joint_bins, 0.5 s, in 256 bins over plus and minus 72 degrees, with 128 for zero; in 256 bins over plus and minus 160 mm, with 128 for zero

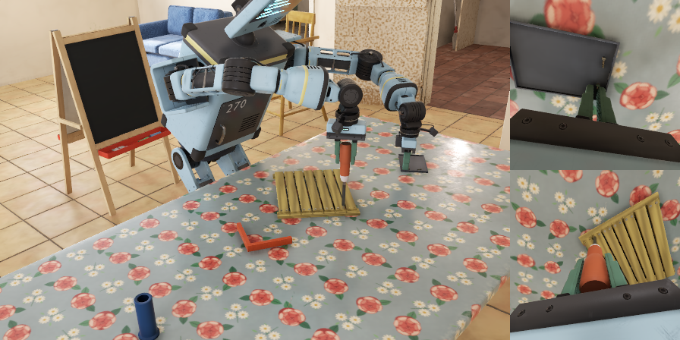R joints 135 9 -115 65 -65 77 109, 606 -66 183, -1 0 -100, -86 -50 0, 34. L joints 112 43 -106 73 -87 71 61, 591 335 17, -1 -1 -100, 52 -85 0, 8. Torso joints 391. Base. Camera 1414 -1212 810, -66 62 -43, 70 71 -4

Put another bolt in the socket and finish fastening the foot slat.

127 128 128 128 128 127 128 0 128 128 128 128 128 128 128 20 128 128 128 128
